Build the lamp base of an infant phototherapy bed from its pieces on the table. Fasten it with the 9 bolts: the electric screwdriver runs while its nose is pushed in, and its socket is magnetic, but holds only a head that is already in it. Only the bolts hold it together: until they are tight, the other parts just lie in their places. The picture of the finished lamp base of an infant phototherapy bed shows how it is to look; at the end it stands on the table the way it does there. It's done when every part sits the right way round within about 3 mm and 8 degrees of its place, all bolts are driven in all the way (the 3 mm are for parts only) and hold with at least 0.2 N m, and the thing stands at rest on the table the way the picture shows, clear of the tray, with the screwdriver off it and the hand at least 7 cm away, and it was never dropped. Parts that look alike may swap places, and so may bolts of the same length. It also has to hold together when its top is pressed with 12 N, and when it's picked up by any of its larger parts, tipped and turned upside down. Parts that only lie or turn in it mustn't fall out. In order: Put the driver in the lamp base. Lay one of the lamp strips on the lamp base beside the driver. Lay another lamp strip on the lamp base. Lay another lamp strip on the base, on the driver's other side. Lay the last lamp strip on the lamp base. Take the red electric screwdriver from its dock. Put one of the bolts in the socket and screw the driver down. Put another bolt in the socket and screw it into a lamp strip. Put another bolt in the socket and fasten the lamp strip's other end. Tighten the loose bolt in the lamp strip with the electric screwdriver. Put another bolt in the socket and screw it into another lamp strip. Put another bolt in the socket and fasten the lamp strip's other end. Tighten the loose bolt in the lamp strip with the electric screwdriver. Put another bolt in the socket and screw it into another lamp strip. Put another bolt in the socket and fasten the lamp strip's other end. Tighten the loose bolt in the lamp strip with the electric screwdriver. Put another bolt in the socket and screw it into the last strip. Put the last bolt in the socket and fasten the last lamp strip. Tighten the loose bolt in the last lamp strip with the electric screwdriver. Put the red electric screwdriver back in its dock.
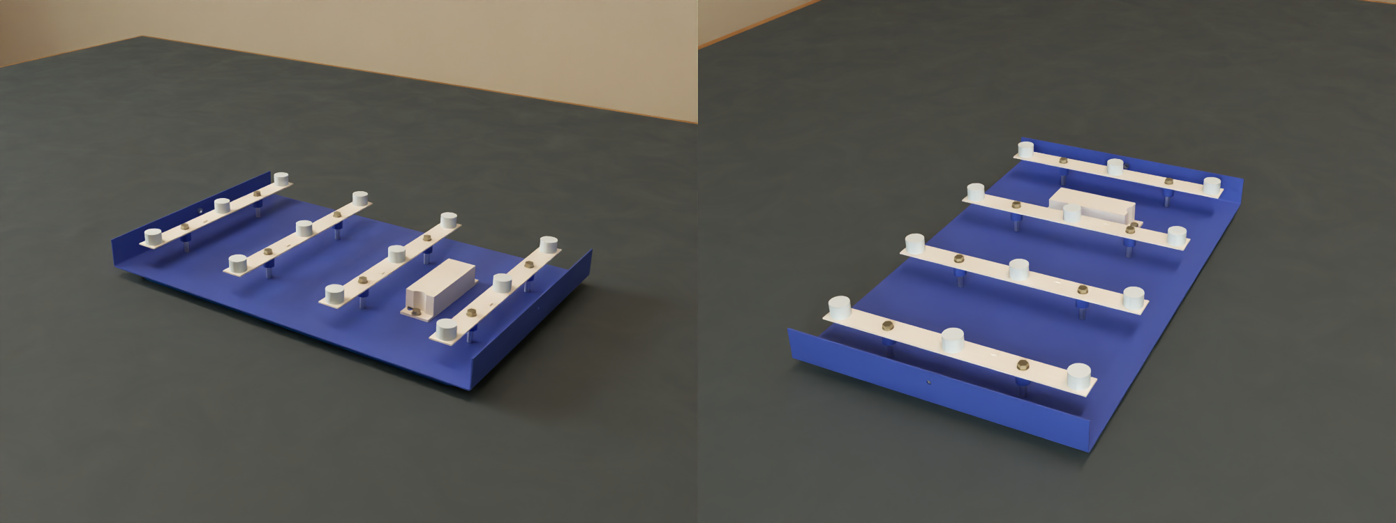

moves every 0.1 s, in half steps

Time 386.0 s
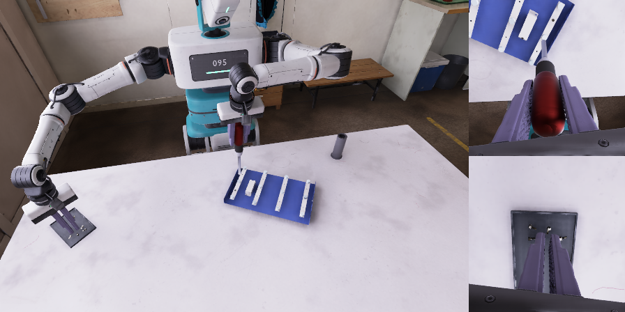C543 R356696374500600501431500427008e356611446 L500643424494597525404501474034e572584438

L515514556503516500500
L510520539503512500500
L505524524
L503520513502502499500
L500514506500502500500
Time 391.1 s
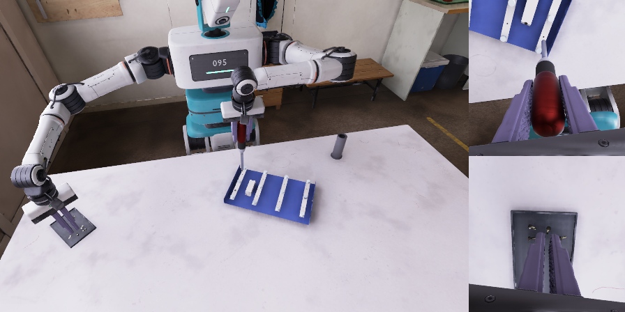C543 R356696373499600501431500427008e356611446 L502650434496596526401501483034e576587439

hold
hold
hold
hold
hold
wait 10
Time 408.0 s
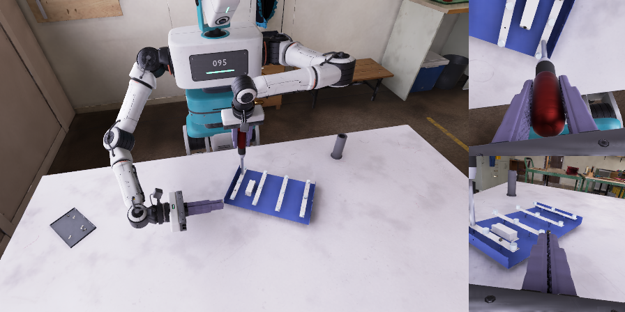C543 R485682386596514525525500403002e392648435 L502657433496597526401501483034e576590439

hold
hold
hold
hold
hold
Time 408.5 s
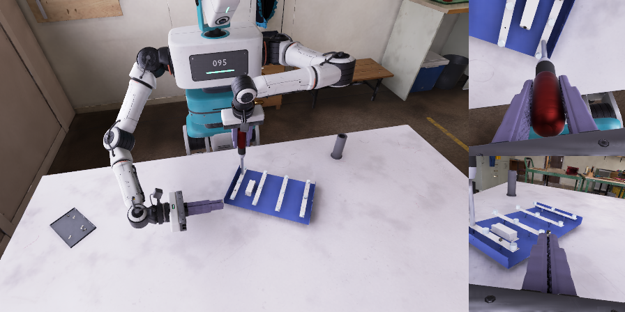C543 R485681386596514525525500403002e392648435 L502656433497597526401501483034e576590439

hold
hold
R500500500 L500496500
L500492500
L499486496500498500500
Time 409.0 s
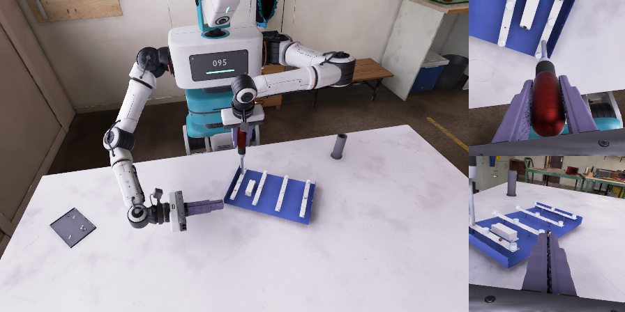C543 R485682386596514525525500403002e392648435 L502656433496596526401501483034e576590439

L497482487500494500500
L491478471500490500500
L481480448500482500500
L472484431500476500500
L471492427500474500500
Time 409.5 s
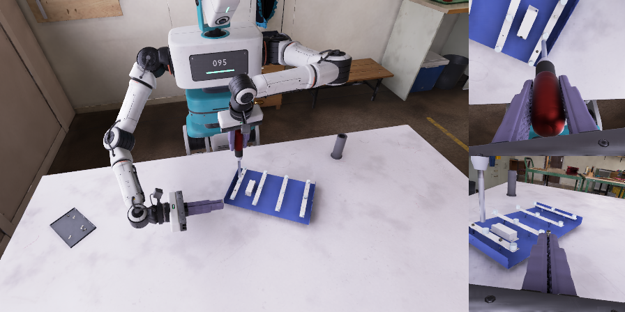C543 R485682386596514525525500403002e392648435 L498651423493596526405501470034e571588437

L473498436498476501500
L480502459498484501500
L490502479498492501500
L496500493498496501500
hold
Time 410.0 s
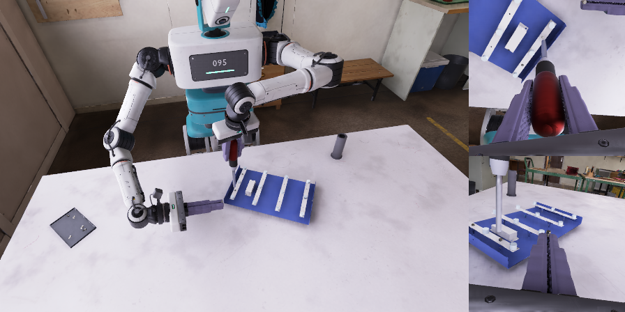C543 R485682386596514525525500403002e392648435 L494651412489596525410500457034e566588434

hold
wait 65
L502500499
L502504499
L503510497
L503512497
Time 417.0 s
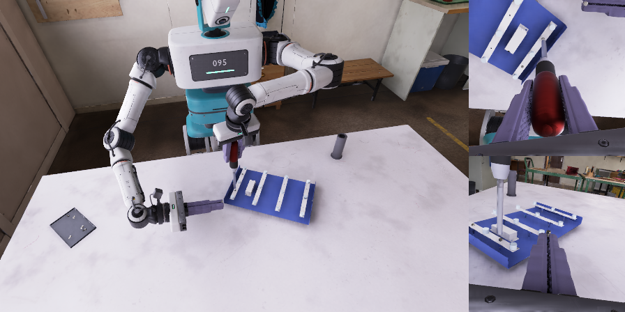C543 R485682386596514525525500403002e392648435 L494653412489596525410500457034e566589434

L503512497
L502512499
L502510499
L502508499
L502506499
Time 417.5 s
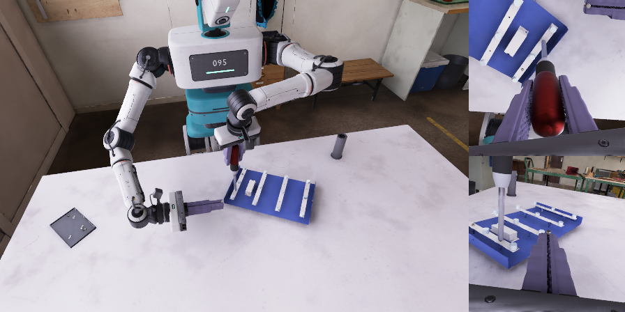C543 R485681386596514525525500403002e392648435 L495656412488596525410500457034e567591434

L500510497
L502512496
L502512496
L502512496
hold
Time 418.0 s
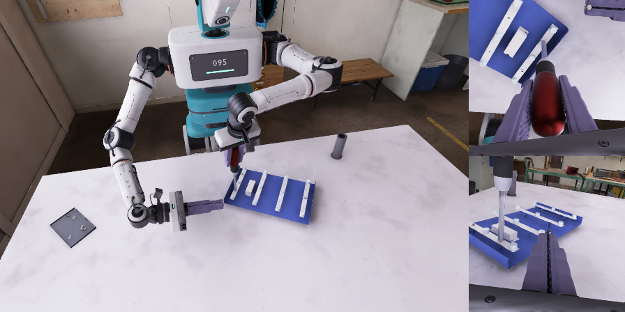C543 R485681386596514525525500403002e392648435 L495657411488596526410501457034e566592434

hold
L503508497
hold
L502510496
hold
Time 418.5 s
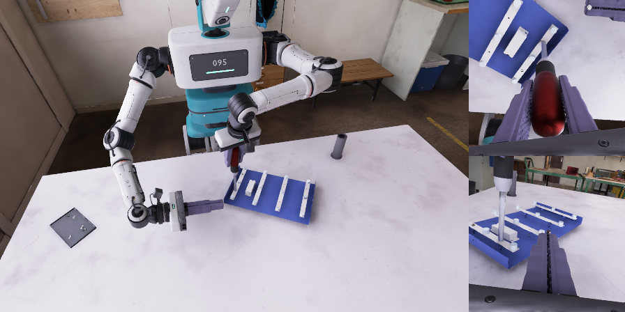C543 R485681386596514525525500403002e392648435 L495657411488596526410500457034e566592434

hold
hold
hold
hold
hold
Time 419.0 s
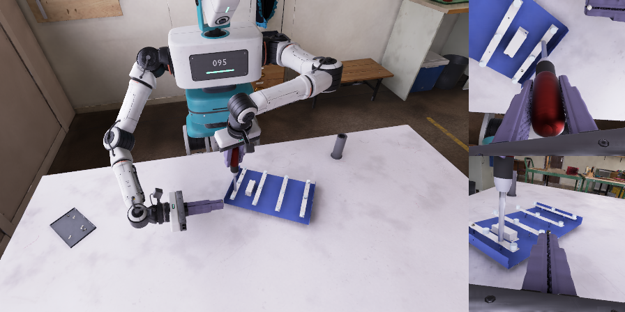C543 R485681386596514525525500403002e392648435 L495657411488596526410501457034e566592434

hold
hold
hold
hold
L502508496
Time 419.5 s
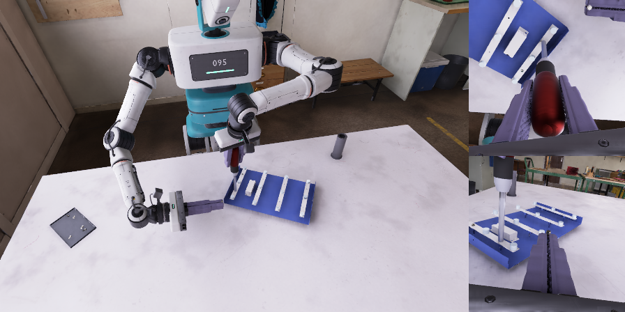C543 R485681386596514525525500403002e392648435 L495657411488596526410501457034e566592434

hold
hold
hold
hold
hold
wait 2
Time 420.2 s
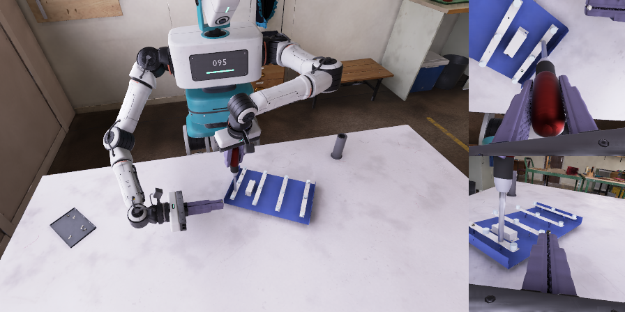C543 R485681386596514525525500403002e392648435 L495657411488596526410501457034e566592434

L500506497
L500502497
L500500500
L500498500
L500496500
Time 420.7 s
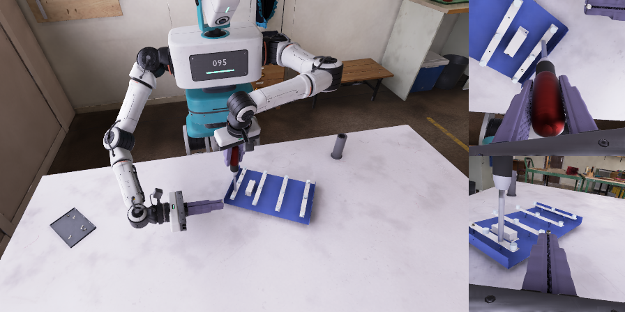C543 R485681386596514525525500403002e392648435 L495657412489596525410501457034e566591434

L500498500
hold
L500496500
hold
hold
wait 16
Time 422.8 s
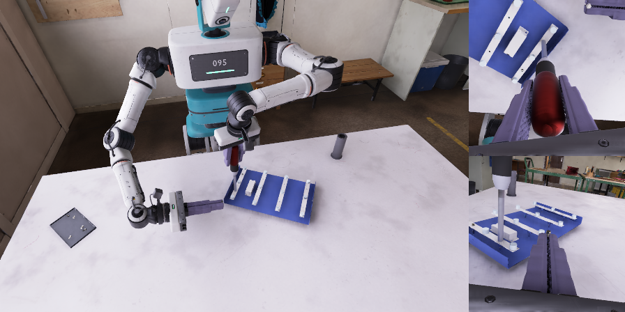C543 R485682386596514525525500403002e392648435 L495657412489596525410500457034e567591434

hold
hold
hold
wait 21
L500492500
L500484500499498498500
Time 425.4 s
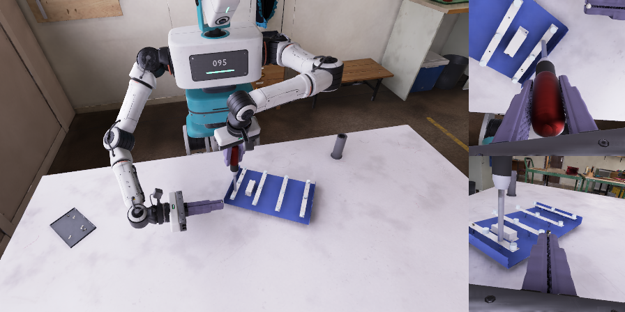C543 R485682386596514525525500403002e392648435 L495656412489596525410500457034e567591434

L499474496499494498500
L495470488500488500500
L490466479499476498500
L486464472497464497500
L481464463497456497500
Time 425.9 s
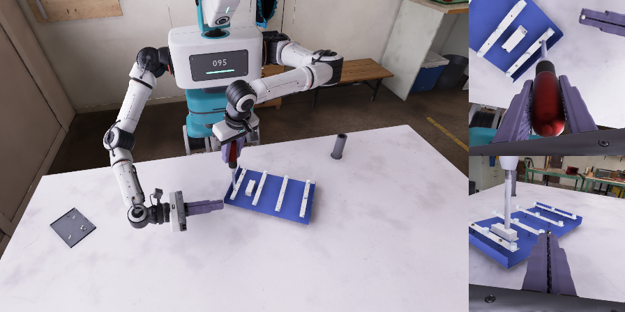C543 R485682386596514525525500403002e392648435 L493648407486597521419501441034e565586435

L480468459497452500500
L482470458497450500500
L482470458498448501500
L480468456498450501500
L482470458500450500500
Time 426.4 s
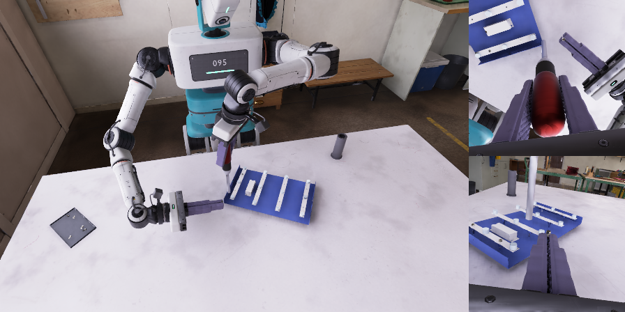C543 R485682386596514525525500403002e392648435 L487639396478597511456501410034e561581434

L480470459500450503500
L480474462501456504500
L484484469500464503500
L487496479500474503500
L492504491498486501500
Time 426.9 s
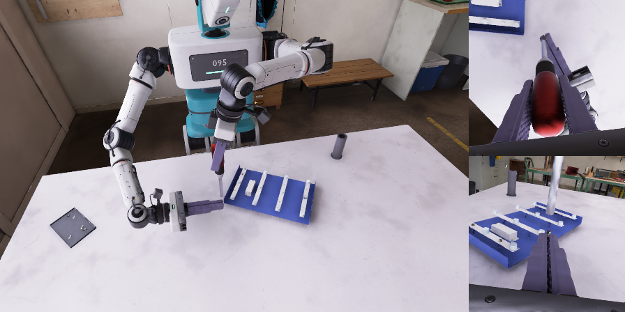C543 R485682386596514525525500403002e392648435 L483635386473596503493501400034e557578434

L496506495
L499502498500500500500
hold
hold
hold
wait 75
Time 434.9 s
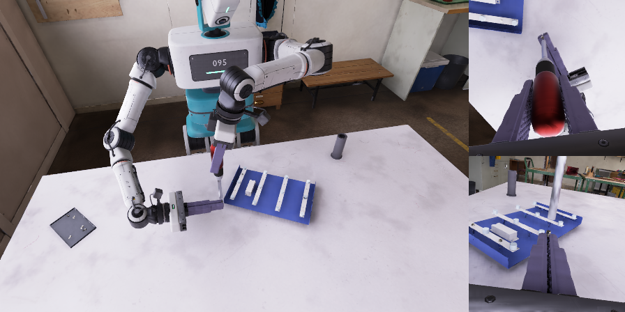C543 R485682386596514525525500403002e392648435 L482636386473596502495501400034e556578434

L501502502
L501506502
L501510502
L501512502
L501514502
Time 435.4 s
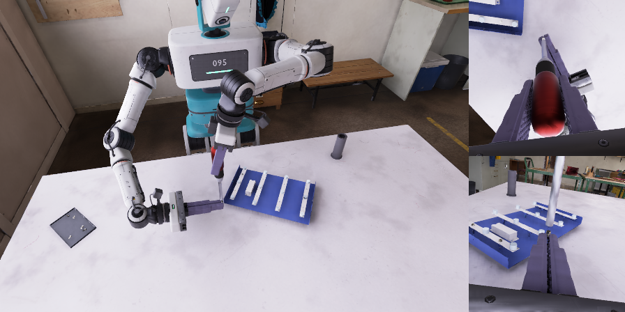C543 R485682386596514525525500403002e392648435 L482638386473596502495501400034e557579434

L503512500
L503508500
L501506502
L500504503
R500498500 L498502501
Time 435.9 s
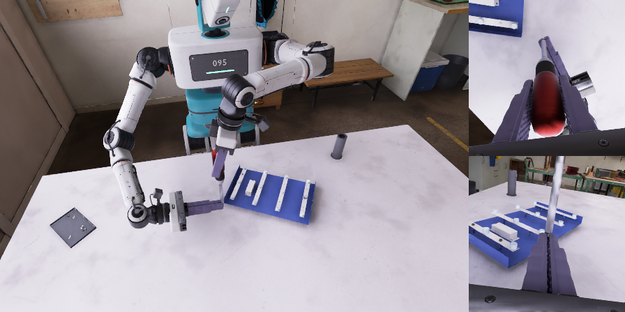C543 R485682386596514525525500403002e392648435 L483641386473596502495500400034e558580434

L500502500
hold
hold
hold
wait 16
L501502502500504500500
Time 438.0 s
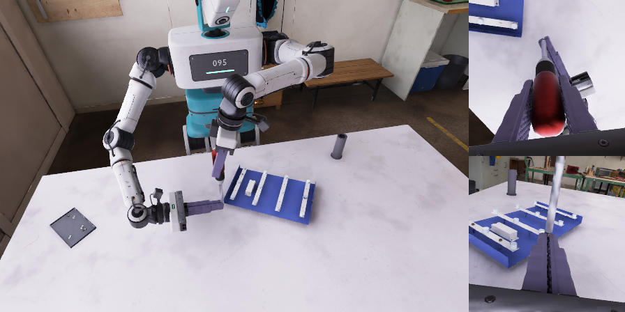C543 R485682386596515525525500403002e392648434 L483641386473596502495501400034e558580434

L501500502500508500500
L500500503503514500500
L498498501502516499500
L498498501
L500498500501496502500
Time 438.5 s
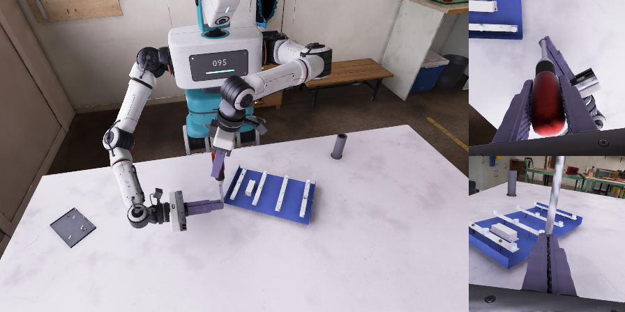C543 R485681386596514525525500403002e392648434 L483641386474596505485501401034e556581433

L502500499501482502500
L502500499500472500500
L499498498500470500500
L499498498500474500500
L499498498500484500500
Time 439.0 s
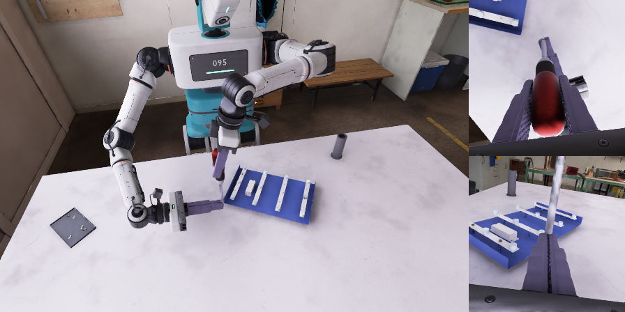C543 R485681386596514525525500403002e392648434 L483641386473596498508501400034e559579434

L500498500501492502500
hold
L500498500
hold
hold
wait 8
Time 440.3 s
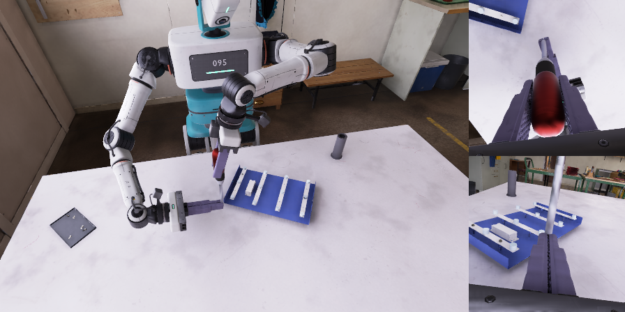C543 R485681386596514525525500403001e392648435 L483641386473596498511501401034e559579434

hold
hold
hold
hold
hold
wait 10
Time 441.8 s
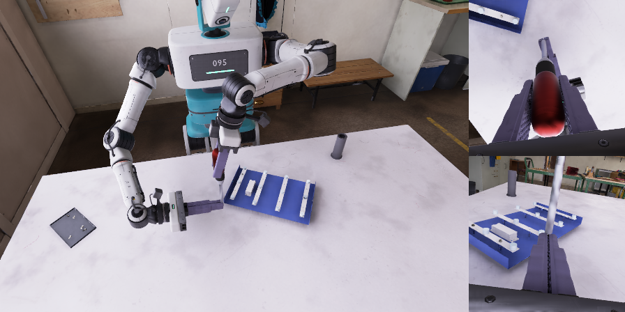C543 R485681386596514525525500403001e392648435 L483641386473596498511501401034e559579434

hold
hold
hold
hold
hold
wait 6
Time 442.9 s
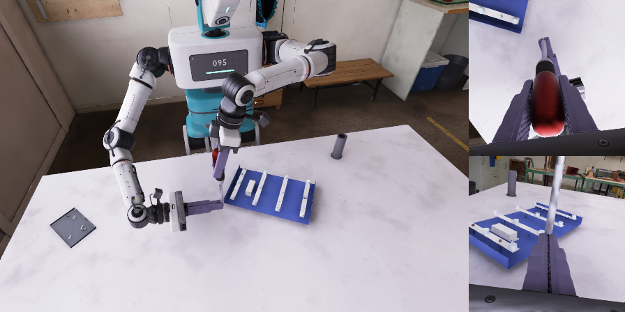C543 R485681386596514525525500403001e392648435 L483641386473596498511501401034e559579434

hold
hold
hold
hold
hold
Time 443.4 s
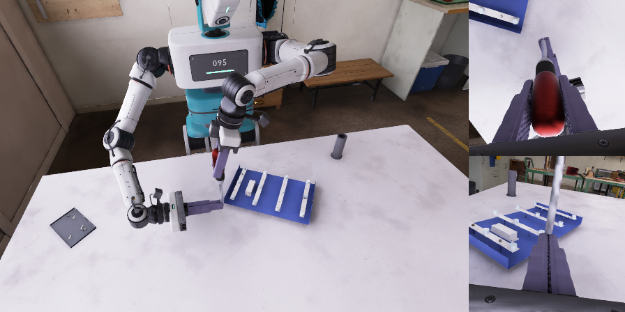C543 R485681386596514525525500403001e392648435 L483641386473596498511501401034e559579434

hold
hold
hold
R500502500500500500514
R500502500500500500511
hold
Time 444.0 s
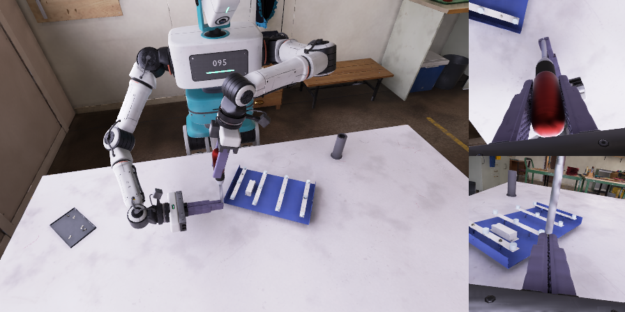C543 R485682386596514525525500403001e392648434 L483641386473596498511501401034e559579434

hold
hold
hold
hold
R494498500 L501496502
